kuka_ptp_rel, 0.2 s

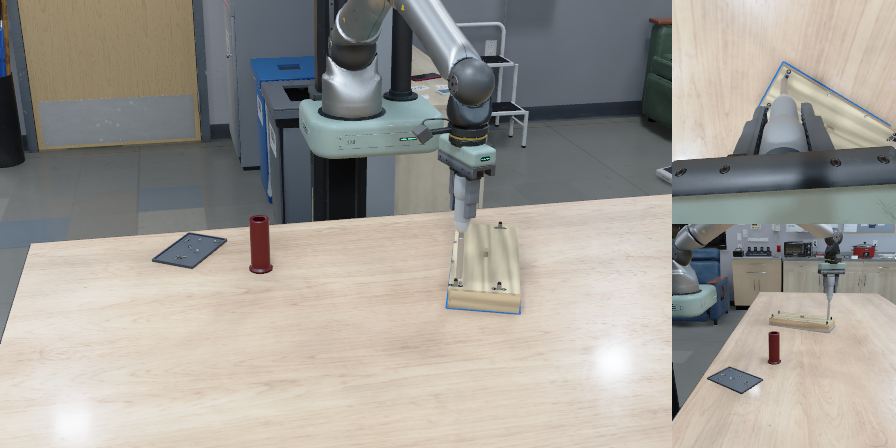R joints 2 52 14 68 -13 62 89, 690 64 198, 0 -1 -100, -97 -25 0, 35. Torso joints 565. Base. Camera 2040 -420 771, -90 17 -39, 19 98 0

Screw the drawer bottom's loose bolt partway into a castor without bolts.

PTP_REL {A1 0.30, A2 -0.03, A3 -0.03, A4 -0.37, A5 0.08, A6 0.37, A7 -0.43}
GRIP(25.3)
